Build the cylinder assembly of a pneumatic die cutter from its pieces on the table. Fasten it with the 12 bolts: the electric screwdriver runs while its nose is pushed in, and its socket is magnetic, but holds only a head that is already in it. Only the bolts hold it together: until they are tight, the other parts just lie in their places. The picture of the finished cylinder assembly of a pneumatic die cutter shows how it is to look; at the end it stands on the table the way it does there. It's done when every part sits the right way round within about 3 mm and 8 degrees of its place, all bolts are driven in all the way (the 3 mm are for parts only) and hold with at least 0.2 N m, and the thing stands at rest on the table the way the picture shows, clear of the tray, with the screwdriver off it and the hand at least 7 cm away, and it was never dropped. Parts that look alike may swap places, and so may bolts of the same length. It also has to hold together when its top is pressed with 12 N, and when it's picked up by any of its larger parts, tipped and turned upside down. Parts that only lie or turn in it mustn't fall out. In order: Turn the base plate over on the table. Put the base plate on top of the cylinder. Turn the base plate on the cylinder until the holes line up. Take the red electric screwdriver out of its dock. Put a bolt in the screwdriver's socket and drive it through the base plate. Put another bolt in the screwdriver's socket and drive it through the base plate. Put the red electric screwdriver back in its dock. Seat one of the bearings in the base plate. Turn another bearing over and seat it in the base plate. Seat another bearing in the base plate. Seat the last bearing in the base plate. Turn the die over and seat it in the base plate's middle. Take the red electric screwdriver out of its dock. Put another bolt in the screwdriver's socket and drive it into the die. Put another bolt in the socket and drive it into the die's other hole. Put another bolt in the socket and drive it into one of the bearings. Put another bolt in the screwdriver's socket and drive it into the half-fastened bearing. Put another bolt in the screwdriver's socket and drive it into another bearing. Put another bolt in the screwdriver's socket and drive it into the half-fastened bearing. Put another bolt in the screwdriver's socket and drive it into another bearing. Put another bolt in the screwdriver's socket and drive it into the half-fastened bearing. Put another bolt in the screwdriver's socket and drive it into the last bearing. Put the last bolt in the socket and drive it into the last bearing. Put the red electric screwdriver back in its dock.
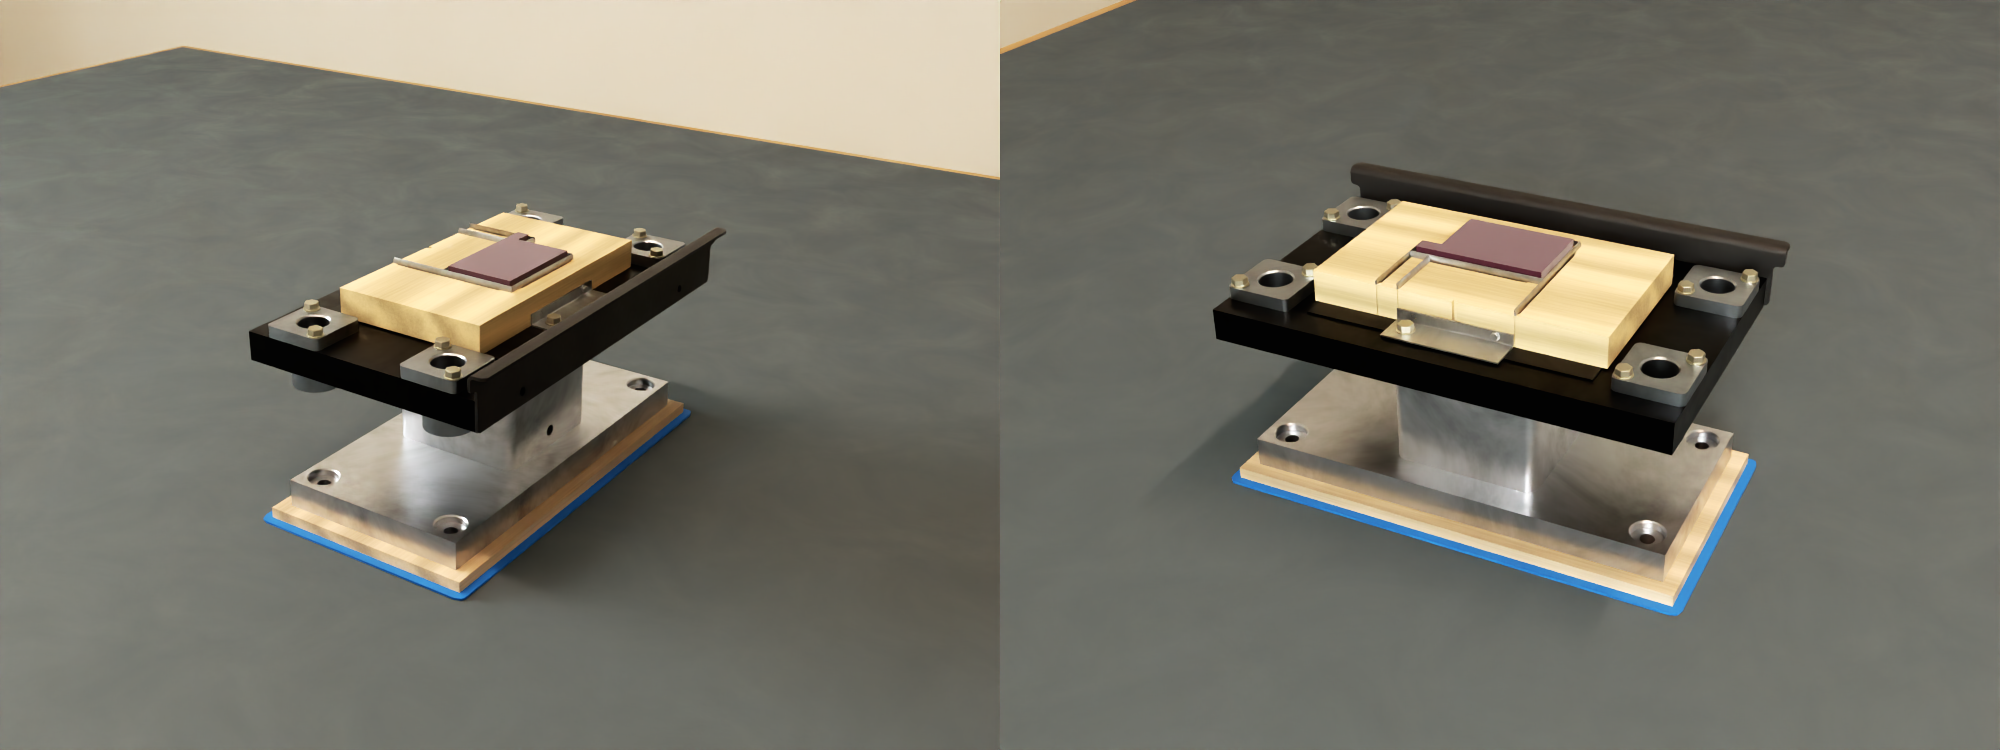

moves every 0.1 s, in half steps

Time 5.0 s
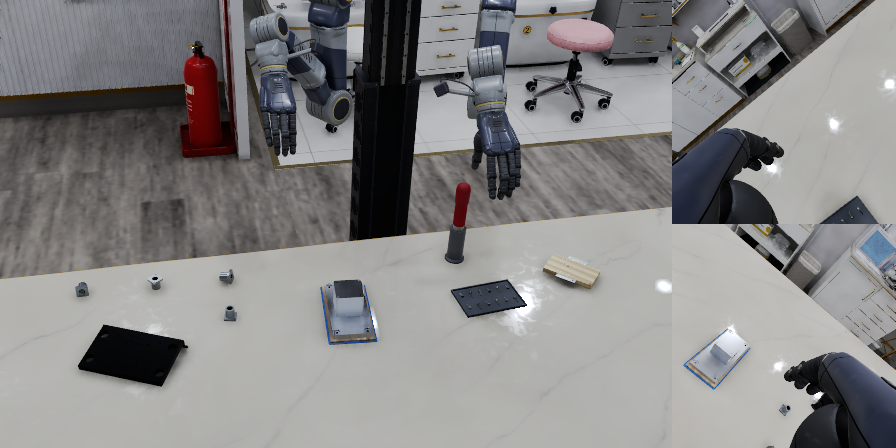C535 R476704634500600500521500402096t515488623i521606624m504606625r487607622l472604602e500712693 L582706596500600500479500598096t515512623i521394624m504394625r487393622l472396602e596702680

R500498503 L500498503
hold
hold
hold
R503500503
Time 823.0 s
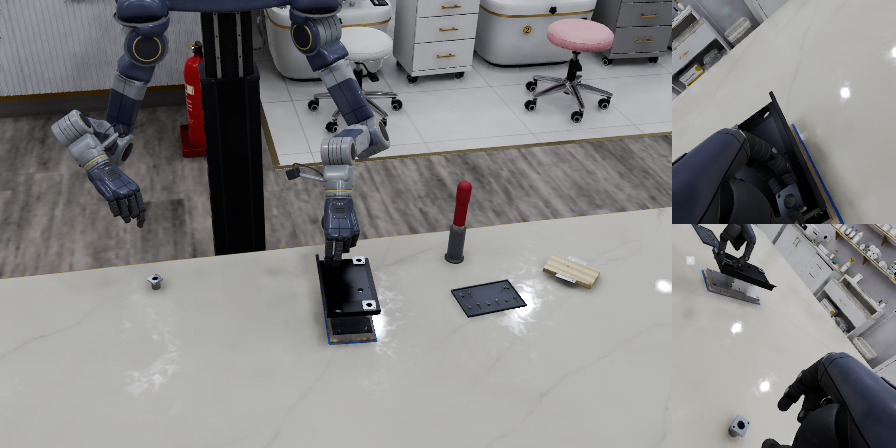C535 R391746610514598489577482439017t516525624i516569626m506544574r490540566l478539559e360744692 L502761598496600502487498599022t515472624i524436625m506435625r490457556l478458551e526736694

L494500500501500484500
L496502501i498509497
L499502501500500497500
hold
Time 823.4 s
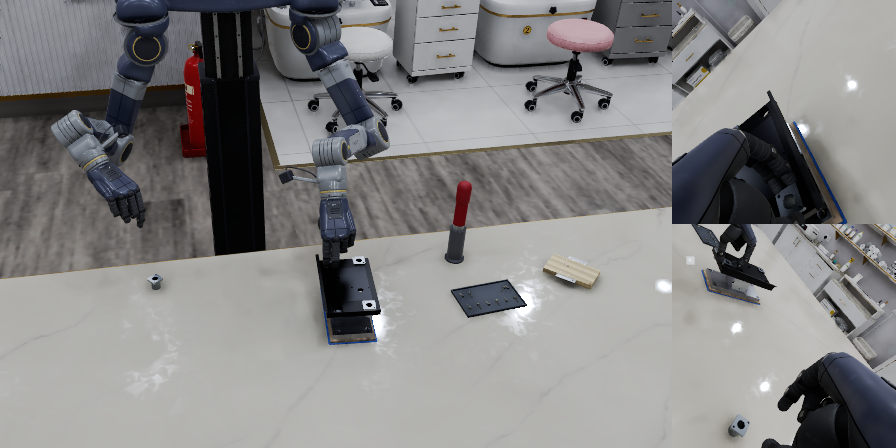C535 R391746610514598489577482439017t516525624i516569626m506544574r490540566l478539559e360744692 L502762598502600503487498599022t515472624i523436625m506435625r490457556l478458551e526736692

hold
hold
hold
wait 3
Lt502484495m500507497
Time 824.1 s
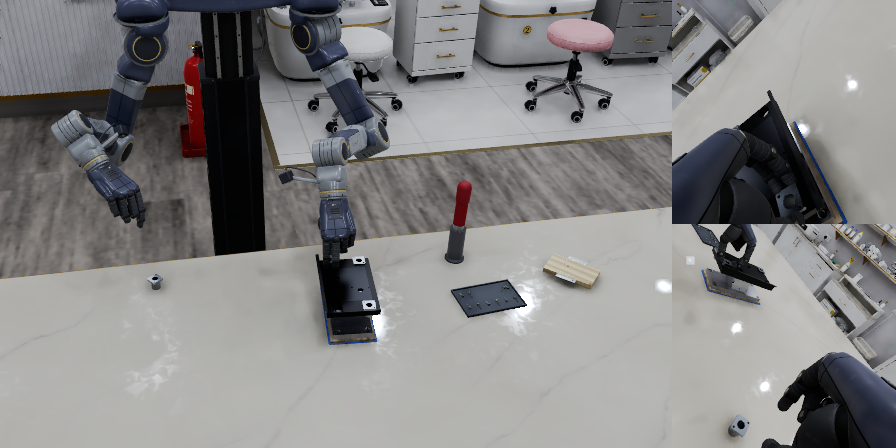C535 R391746610514598489577482439017t516525624i516569626m506544574r490540566l478539559e360744692 L502762598502600503487498599022t515472624i523436625m506435625r490457556l478458551e526736692

Lt501492498i500504499m500503499
Lt500501500i500499500m500499500
Lt500501500i500498500m500498500
Lt500502500i500497500m500497500
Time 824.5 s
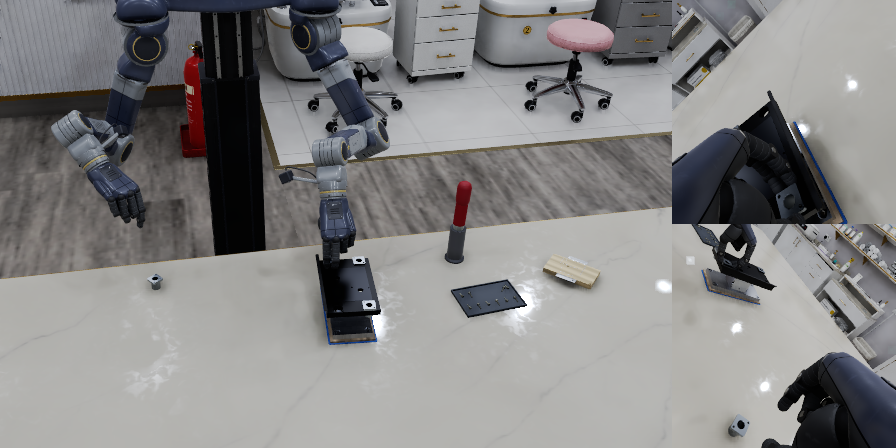C535 R391746610514598489577482439017t516525624i516569626m506544574r490540566l478539559e360744692 L502762598502600502487498599025t515474624i523434625m507434625r490457556l478458551e526736692

Lt500503500i500496500m500496500
Lt500504500i500495500m500495500r500502502l500501502
Lm500497500r500501504l500501503
Lt500501500r500502507l501502506
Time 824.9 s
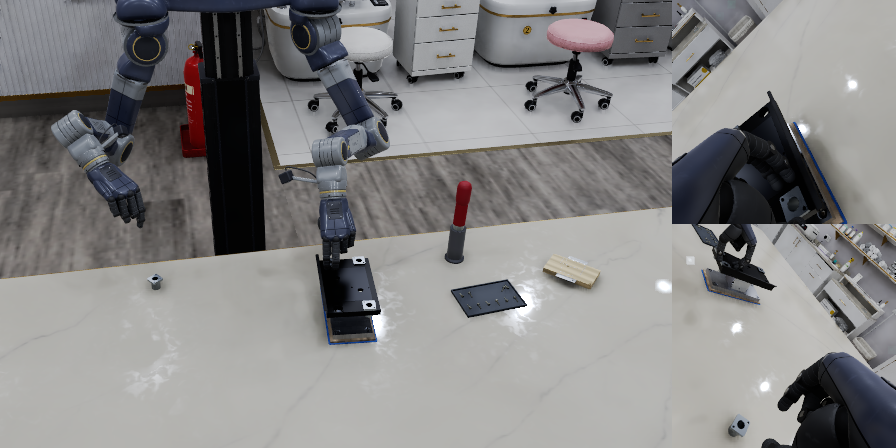C535 R391746610514598489577482439017t516525624i516569626m506544574r490540566l478539559e360744692 L502762598502600502487498599033t515478624i523429625m507429625r490458558l478459552e526735692

Ll500501504
Lt501500500m500499500r500500504l500500503
L500496503t500504500i500496500m500496500r500500502l500500502
L499490501r500500502
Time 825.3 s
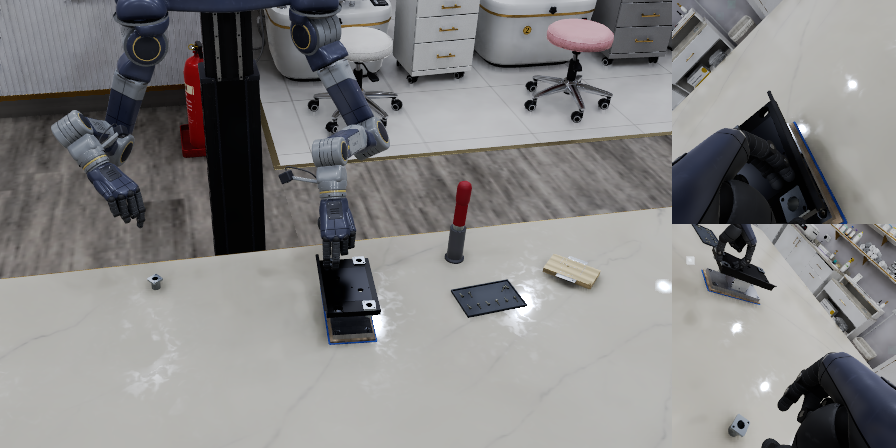C535 R391746610514598489577482439017t516525624i516569626m506544574r490540566l478539559e360744692 L502762598502600503487498599036t515478624i523428625m507428625r490459564l478460557e526735692

L499478501
L500468500r500500502l500500501
L501468501r500501501
L501476501r500501501l501501501
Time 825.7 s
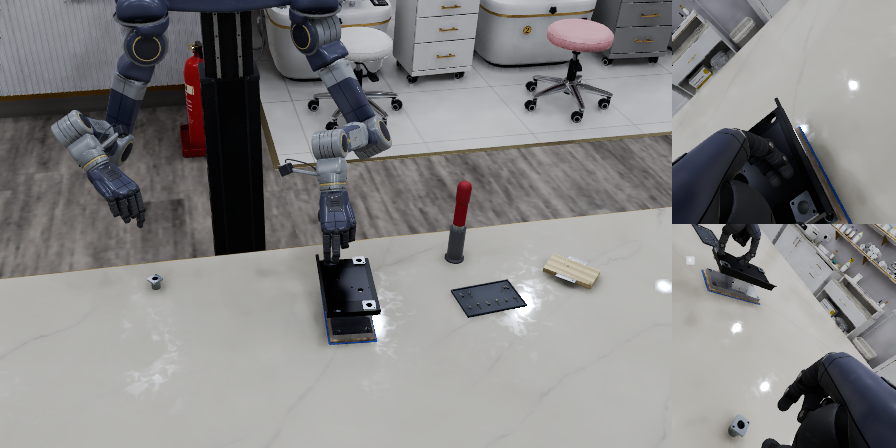C535 R391746610514598489577482439017t516525624i516569626m506544574r490540566l478539559e360744692 L502756598502600502487498599042t514481624i523425625m507425625r490459566l478460559e527734690

L501486501
hold
hold
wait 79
L500494503
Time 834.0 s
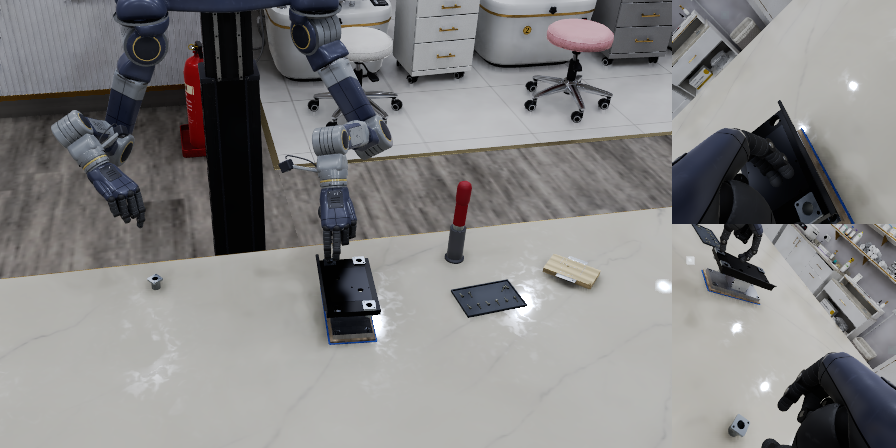C535 R391746610514598489577482439017t516525624i516569626m506544574r490540566l478539559e360744692 L502754598502600502487498599042t514482624i523425625m507425625r490460566l479461559e527733689

L500488503
L500480503
L499474501
L499472501
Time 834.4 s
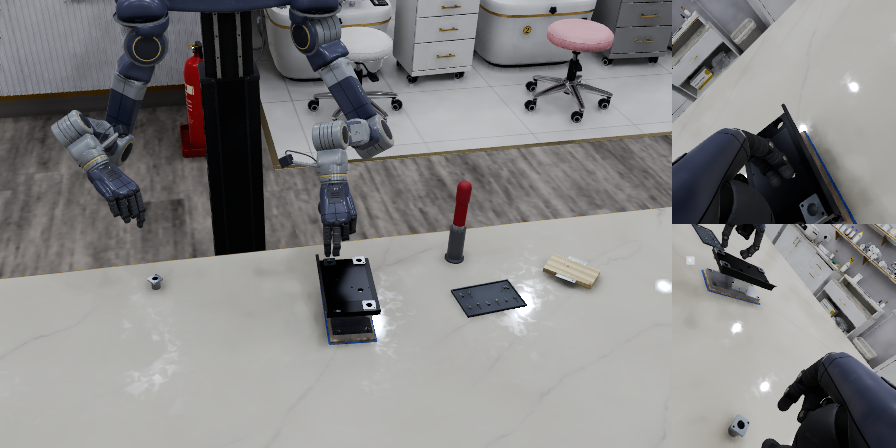C535 R391746610514598489577482439017t516525624i516569626m506544574r490540566l478539559e360744692 L502751598502600502487498599042t514482624i523425625m507425625r490460566l479461559e528732688

L500476503
L503482503
hold
L500498503
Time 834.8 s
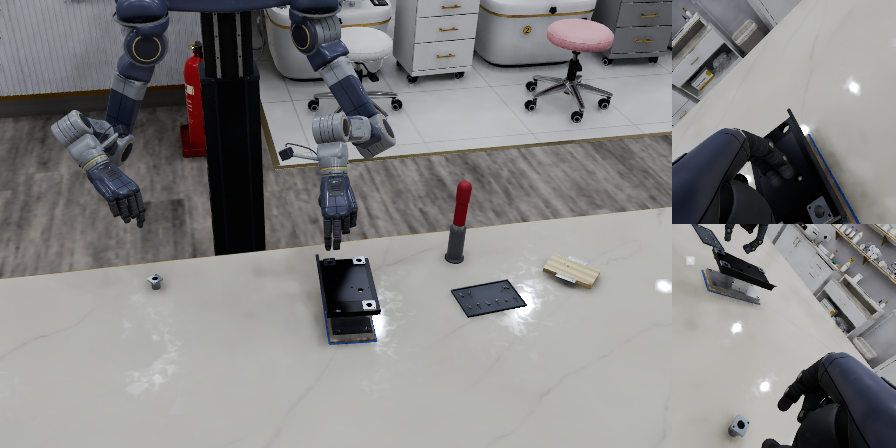C535 R391746610514598489577482439017t516525624i516569626m506544574r490540566l478539559e360744692 L502747598502600502487498599042t514482624i523425625m507425625r490460566l479461559e528731686

hold
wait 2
B500497500
B501487500
B502473500
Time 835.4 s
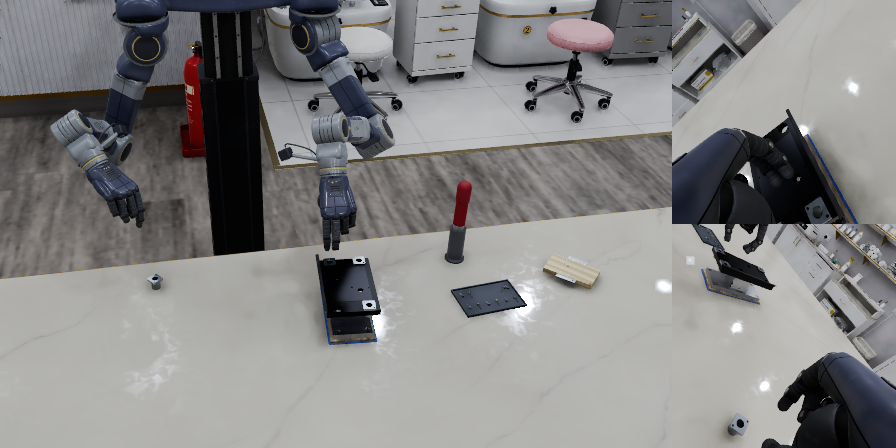C535 R390746610514598489577482439017t516525624i516569626m506544574r490540566l478539559e357744692 L501747598501600502487498599042t514482624i523425625m507425625r490460566l479461559e526731686

B503460500
B503450500
B504444499
B504442499
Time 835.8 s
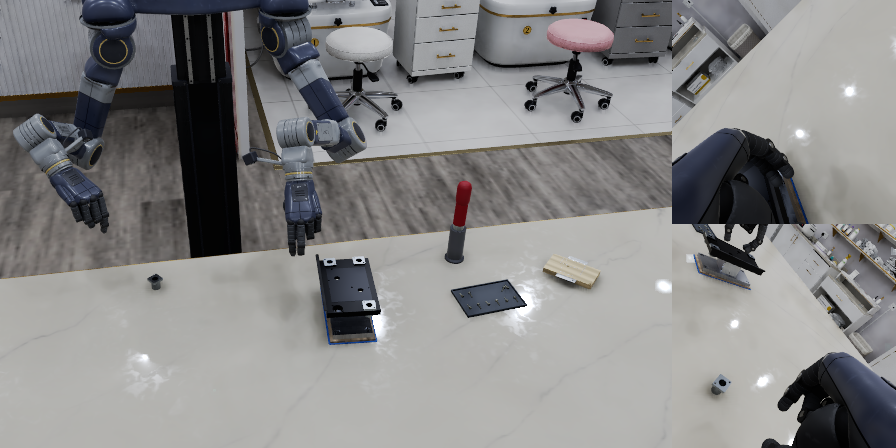C535 R368746604514598489577482439017t516525624i516569626m506544574r490540566l478539559e338744686 L480747592502600503487498599042t514482624i523425625m507425625r490460566l479461559e507731680

B504443500
B503448500
B503457500
B502469500
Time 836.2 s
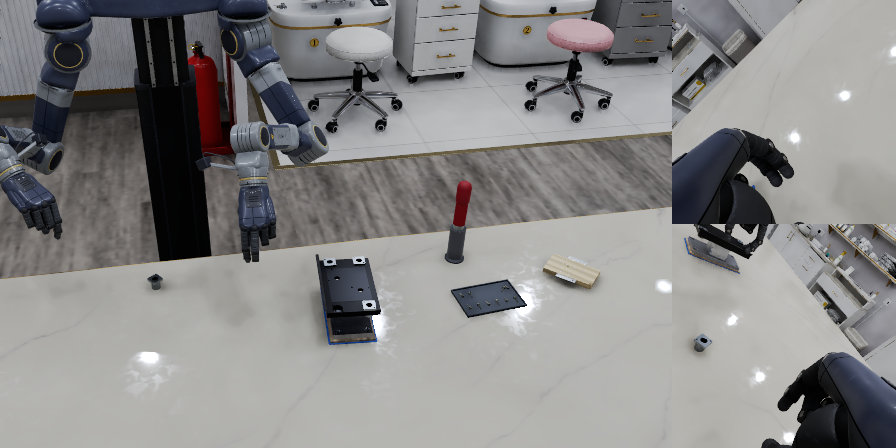C535 R346747598515598489577482439017t516525624i516569626m506544574r490540566l478539559e316744680 L457747586502600503487498599042t514482624i523425625m507425625r490460566l479461559e485731674

B501483500
hold
hold
hold
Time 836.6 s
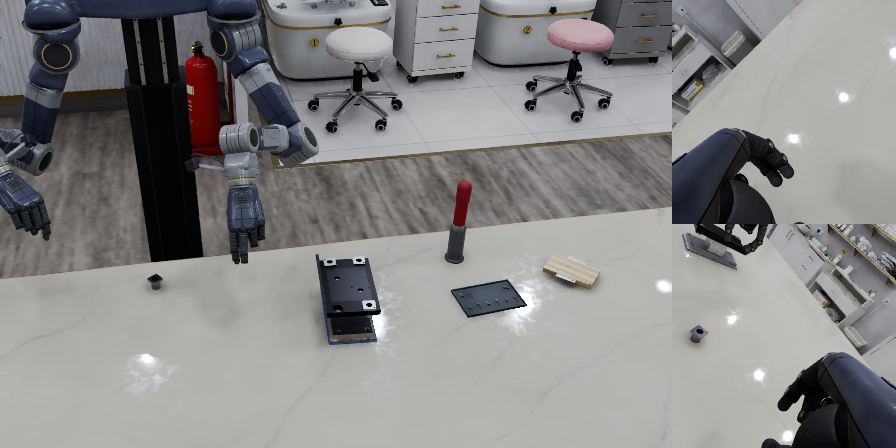C535 R343746597514598489577482439017t516525624i516569626m506544574r490540566l478539559e312744679 L454747585502600502487498599042t514482624i523425625m507425625r490460566l479461559e481731673

hold
hold
hold
hold
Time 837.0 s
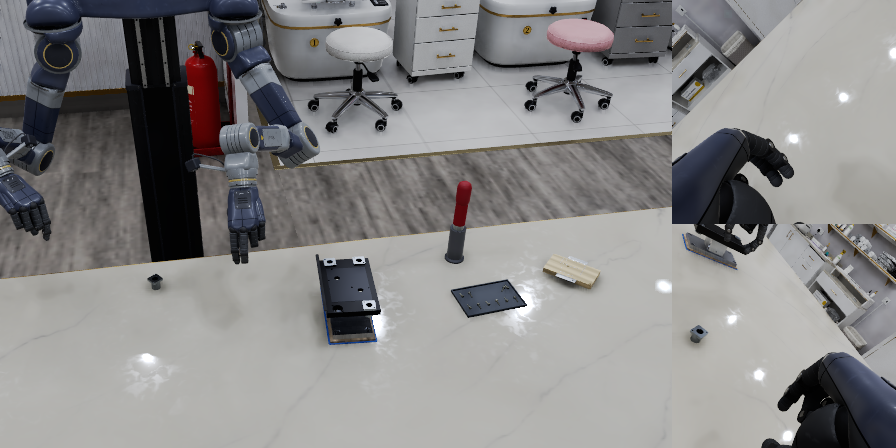C535 R342746597514598489577482439017t516525624i516569626m506544574r490540566l478539559e312744679 L454747585502600503487498599042t514482624i523425625m507425625r490460566l479461559e481731673

hold
hold
hold
hold
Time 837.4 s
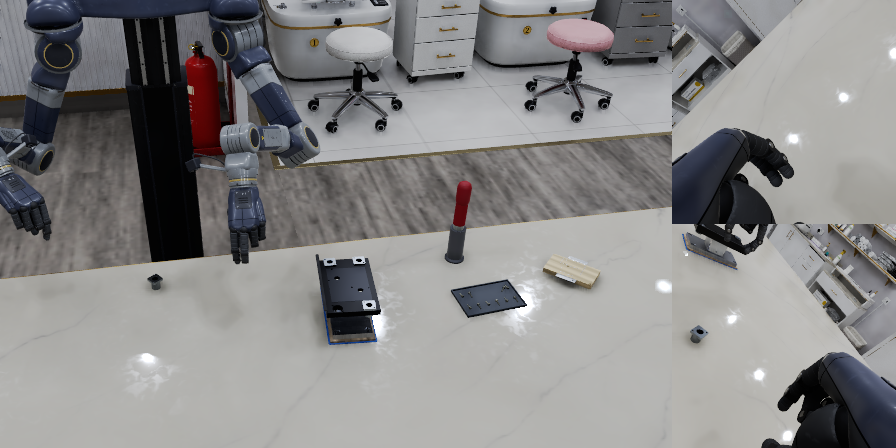C535 R343746597514598489577482439017t516525624i516569626m506544574r490540566l478539559e312744679 L454747585502600502487498599042t514482624i523425625m507425625r490460566l479461559e481731673

hold
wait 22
Lt501499500i500502500m500501500
L493502504500504500500t501495500m500502500
L482506507500508500500t501490499i500505500m500505499r500500498l500500498
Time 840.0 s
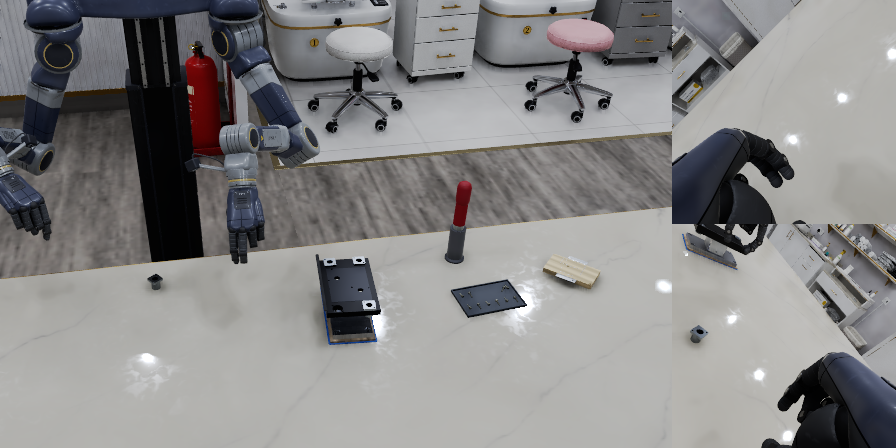C535 R343746597514598489577482439017t516525624i516569626m506544574r490540566l478539559e312744679 L453748585502600503489498599038t515479624i523427625m507426625r490460566l479461559e480731673

L465512513500514500500t500500501i501500500m499500500r500499500l500500501
L448516515499522501500t500503500i500499500m500499500r500500501l500500501
L432524520499530501500i500498500r500500501
L422530524499536501500
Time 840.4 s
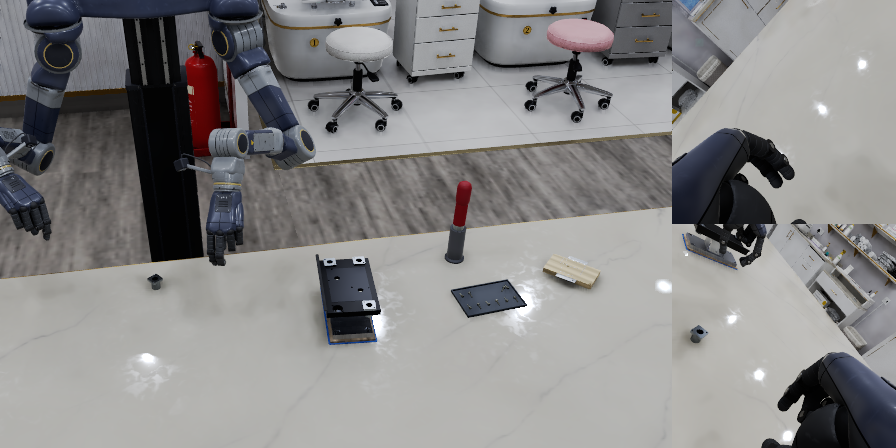C535 R343746597514598489577482439017t516525624i516569626m506544574r490540566l478539559e312744679 L440752589502600502508498600038t515480624i524426625m506426625r490460566l479461560e478734675

L416532527499538501500t500501500
L416532530499538501500e489510508
L419532530499536501500
L425532530500534503500
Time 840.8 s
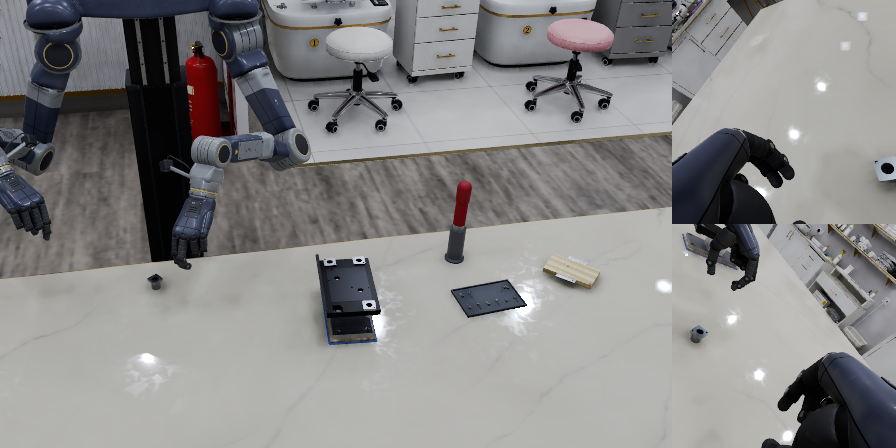C535 R343746597514598489577482439017t516525624i516569626m506544574r490540566l478539559e312744679 L422760594501600501535499594039t515480624i524426625m507426625r490460566l479461560e475736677

L424532531500536503500
L425530530499536501500
L429530525499534501500
L438526517500528503500
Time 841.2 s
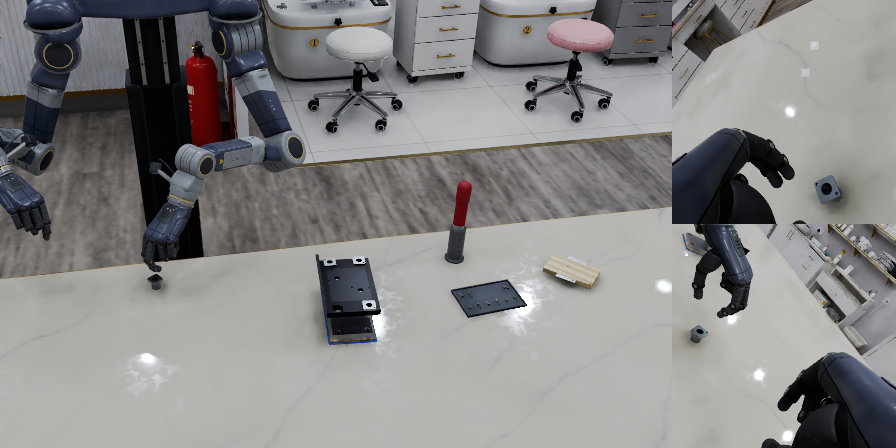C535 R343746597514598489577482439017t516525624i516569626m506544574r490540566l478539559e312744679 L406766600500600500558500581039t515480624i524426625m507426625r490460566l479461560e471738677

L455518511501520501500
L475508508500514500500
L489502506
L496500504499502501500
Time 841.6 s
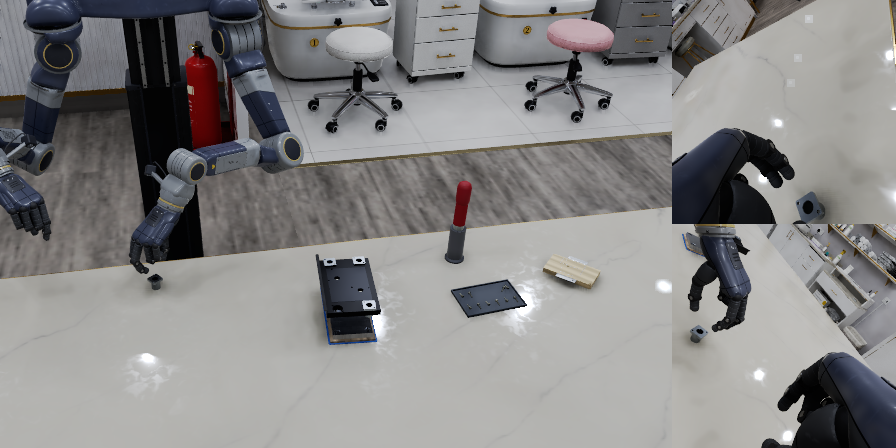C535 R343746597514598489577482439017t516525624i516569626m506544574r490540566l478539559e312744679 L401768601500600500565500576039t515480624i524426625m507426625r490460566l479461560e470737675

hold
L501498501
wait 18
L501500501
L501506501
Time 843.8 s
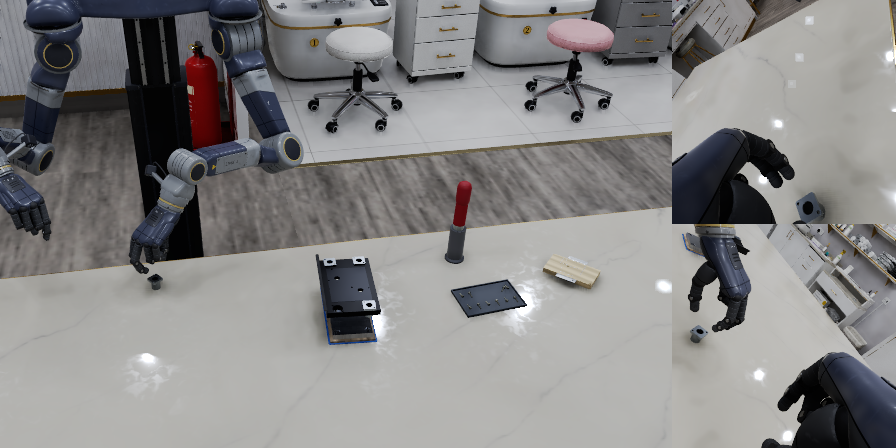C535 R343746597514598489577482439017t516525624i516569626m506544574r490540566l478539559e312744679 L401769601500600500565500576039t515480624i524426625m507426625r490460566l479461560e470738675

L500512500e504498499
L500522500
L503530500
L503534500
